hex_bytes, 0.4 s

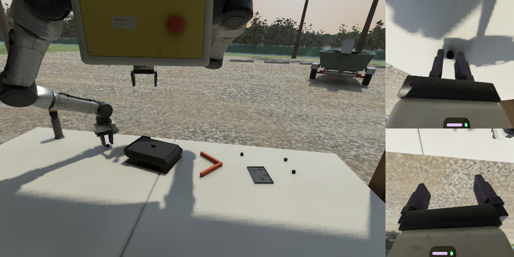R -231 212 1027, 0 100 -1, -99 0 -14, 94. L -420 498 937, 0 100 0, -79 0 -62, 26. Base. Camera 1287, 1 40 92, 100 -3 0

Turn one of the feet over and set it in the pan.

80080080080080080000080280587F800800800B8A800800800
